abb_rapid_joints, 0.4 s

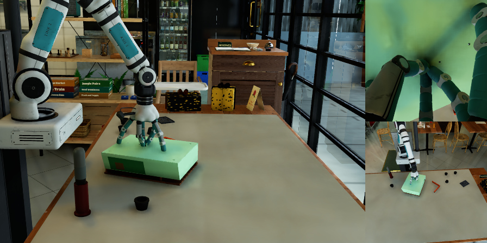R joints -22 14 133 2 33 -50, 404 145 102, -2 1 -100, 34 94 0, 3, tips 0 -10 146, 89 -29 145, 6 7 145, -6 7 145, -89 -29 145. Torso joints 634. Base. Camera 534 -1257 573, 1 96 -27, 100 0 2
MoveAbsJ [-21.8,14.2,133.1,2.4,33.4,-50.3], vmax, fine, tool0;
g_MoveTo 2.6;
Set_thumb [0.0,-9.9,145.5];
Set_index [88.9,-29.0,145.1];
Set_middle [5.6,7.0,145.5];
Set_ring [-5.6,7.1,145.5];
Set_little [-89.1,-29.1,145.0];
Set_torso [633.7];
Set_base [0.0,0.0,0.0];

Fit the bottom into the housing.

MoveAbsJ [-21.8,15.3,131.7,2.4,34.0,-50.2], vmax, fine, tool0;
g_MoveTo 19.1;
Set_thumb [0.0,18.8,121.7];
Set_index [89.6,-28.9,144.6];
Set_middle [-6.8,-15.6,126.2];
Set_ring [6.5,-15.0,127.4];
Set_little [-89.6,-28.9,144.6];
Set_base [-0.4,-0.2,0.0];
